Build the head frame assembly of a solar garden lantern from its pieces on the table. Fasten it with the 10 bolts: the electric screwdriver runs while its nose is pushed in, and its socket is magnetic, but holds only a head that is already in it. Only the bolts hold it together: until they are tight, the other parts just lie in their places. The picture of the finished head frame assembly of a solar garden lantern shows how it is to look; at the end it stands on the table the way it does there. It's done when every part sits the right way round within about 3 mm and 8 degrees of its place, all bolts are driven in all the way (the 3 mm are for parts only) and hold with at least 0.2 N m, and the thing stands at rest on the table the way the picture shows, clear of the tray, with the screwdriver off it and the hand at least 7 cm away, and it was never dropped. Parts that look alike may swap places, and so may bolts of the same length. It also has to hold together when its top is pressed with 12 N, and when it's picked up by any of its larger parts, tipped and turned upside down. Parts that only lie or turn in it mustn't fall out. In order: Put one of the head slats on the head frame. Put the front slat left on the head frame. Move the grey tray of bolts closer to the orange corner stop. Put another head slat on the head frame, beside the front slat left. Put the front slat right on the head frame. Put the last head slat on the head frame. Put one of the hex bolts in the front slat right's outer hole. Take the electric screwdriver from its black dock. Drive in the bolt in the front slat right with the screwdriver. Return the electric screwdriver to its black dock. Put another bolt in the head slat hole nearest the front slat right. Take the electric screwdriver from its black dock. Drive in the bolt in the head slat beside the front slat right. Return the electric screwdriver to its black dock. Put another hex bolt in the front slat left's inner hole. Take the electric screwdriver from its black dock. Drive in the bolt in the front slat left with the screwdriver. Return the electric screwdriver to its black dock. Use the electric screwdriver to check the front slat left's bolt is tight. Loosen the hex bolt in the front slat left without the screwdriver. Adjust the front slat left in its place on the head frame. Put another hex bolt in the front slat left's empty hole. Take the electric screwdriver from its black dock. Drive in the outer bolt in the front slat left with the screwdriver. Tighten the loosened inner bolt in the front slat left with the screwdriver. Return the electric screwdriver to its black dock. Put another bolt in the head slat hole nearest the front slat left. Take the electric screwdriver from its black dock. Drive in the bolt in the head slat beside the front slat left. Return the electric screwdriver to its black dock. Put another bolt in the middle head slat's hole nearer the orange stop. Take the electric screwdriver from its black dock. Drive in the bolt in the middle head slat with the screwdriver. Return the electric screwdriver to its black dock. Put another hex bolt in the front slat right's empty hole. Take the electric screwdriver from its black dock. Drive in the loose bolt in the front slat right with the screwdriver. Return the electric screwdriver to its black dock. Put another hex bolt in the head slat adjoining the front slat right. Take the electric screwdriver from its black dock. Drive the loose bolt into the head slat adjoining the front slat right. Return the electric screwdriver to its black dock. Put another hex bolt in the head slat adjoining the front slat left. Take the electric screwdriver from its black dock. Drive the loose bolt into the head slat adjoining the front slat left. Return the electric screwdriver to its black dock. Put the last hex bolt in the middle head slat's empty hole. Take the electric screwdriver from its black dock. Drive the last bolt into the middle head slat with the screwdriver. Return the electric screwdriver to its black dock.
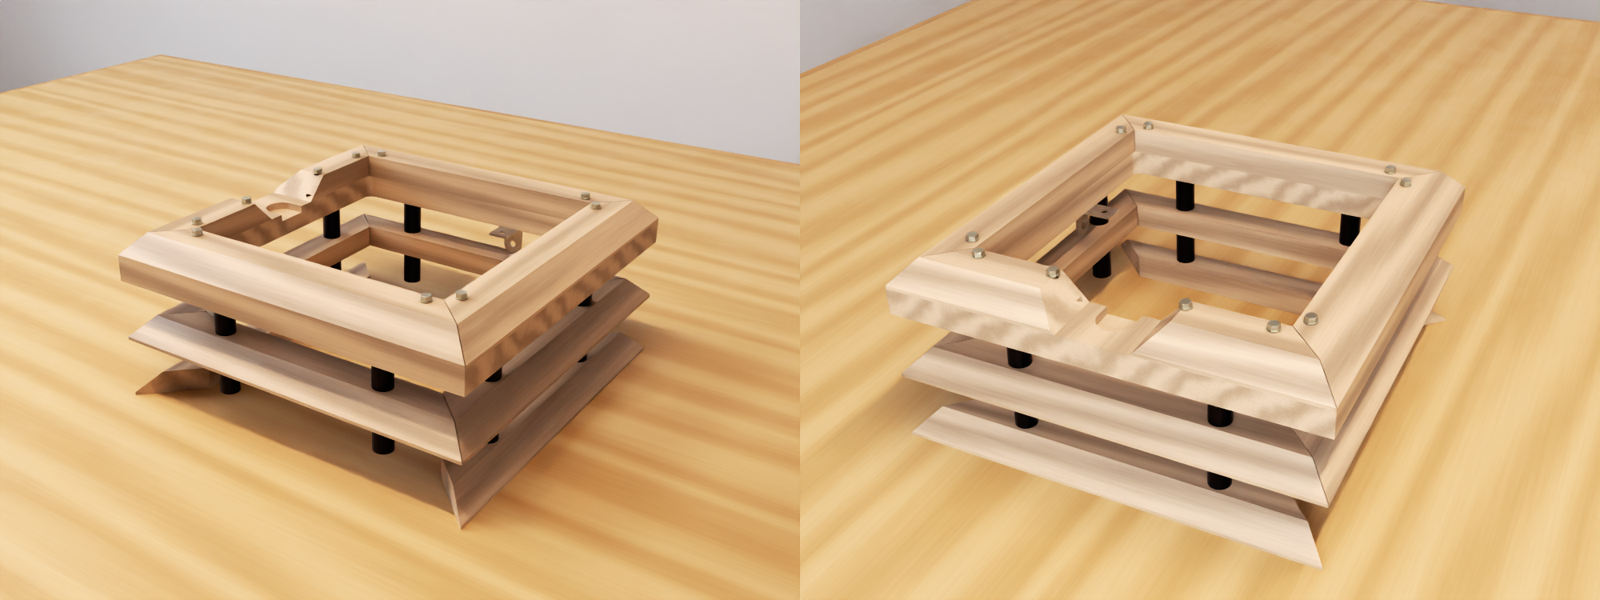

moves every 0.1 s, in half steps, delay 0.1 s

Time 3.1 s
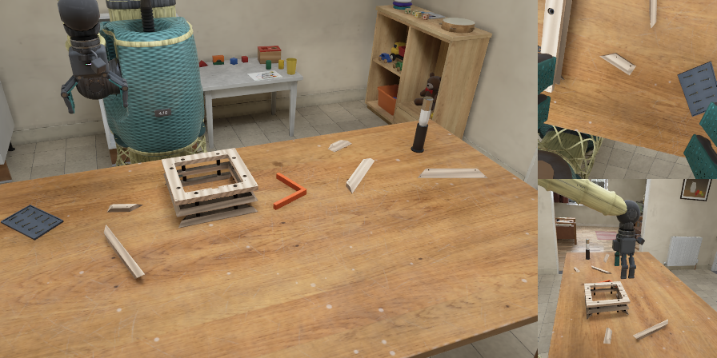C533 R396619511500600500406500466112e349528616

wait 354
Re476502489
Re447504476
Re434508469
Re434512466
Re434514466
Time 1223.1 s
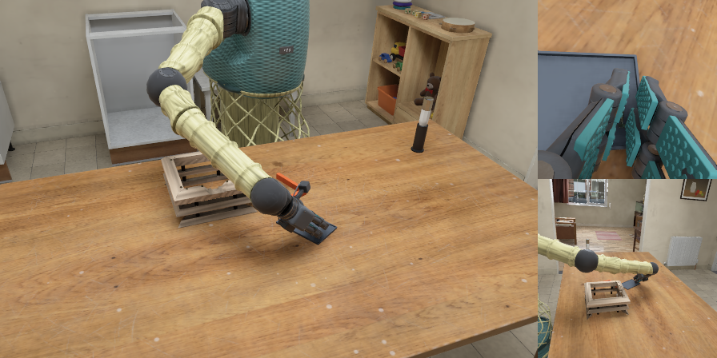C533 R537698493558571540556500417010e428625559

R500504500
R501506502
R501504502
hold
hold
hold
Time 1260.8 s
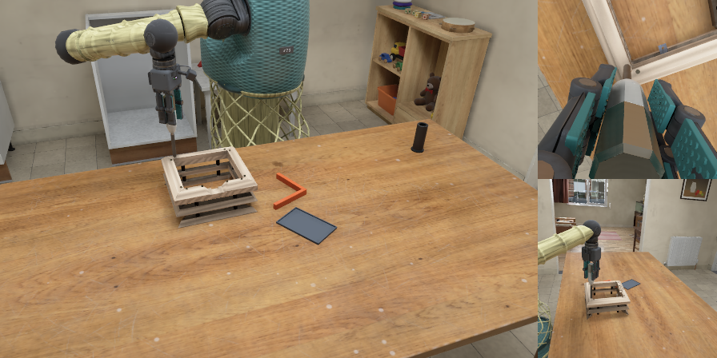C533 R430644554501600500471501404031e338616626

Re497498505
hold
hold
hold
hold
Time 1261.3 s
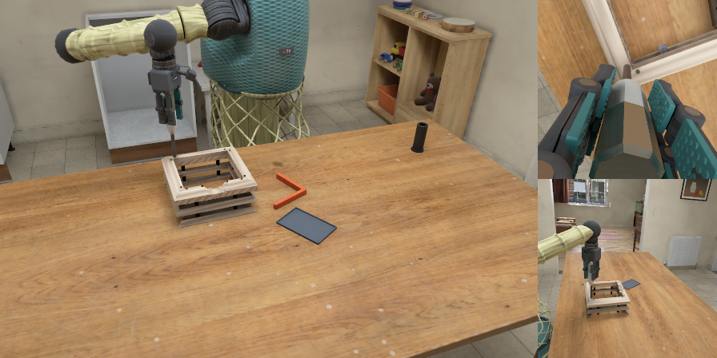C533 R430644554501600500471501404031e338616626

hold
hold
hold
R500508500
hold
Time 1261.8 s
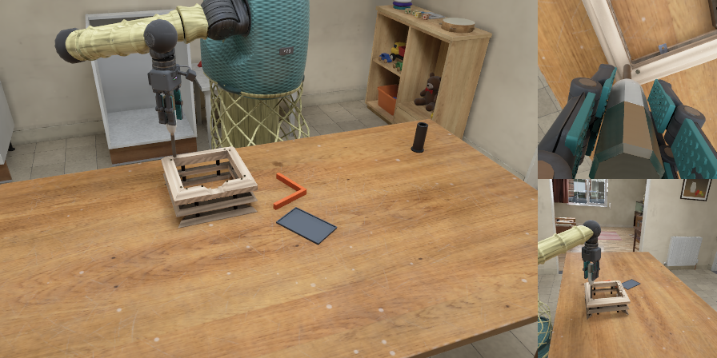C533 R430645554501600500471501404031e338616626

hold
R502508499
hold
hold
R500508500
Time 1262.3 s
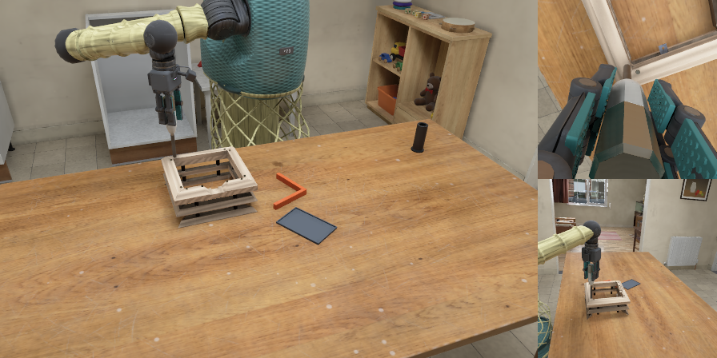C533 R430645554501600501471501404031e338616626

hold
hold
R503508500
hold
hold
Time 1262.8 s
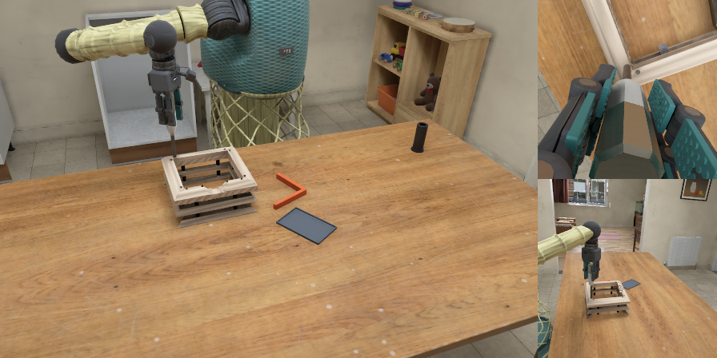C533 R430645554501600500471501404031e338616626

R500508500
hold
hold
hold
R500508500
